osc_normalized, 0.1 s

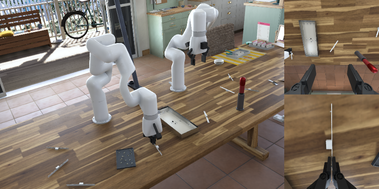R 497 -225 36, 0 0 -100, -23 -97 0, 2. L 415 191 361, 3 -3 -100, 4 100 -3, 74. Camera 1476 -857 920, -76 46 -46, 55 83 -8

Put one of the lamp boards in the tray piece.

[-0.013, 0.027, 0.069, 0.021, 0.020, 0.041, 1.00, -0.013, -0.087, -0.065, -0.068, -0.063, -0.063, 0.12]
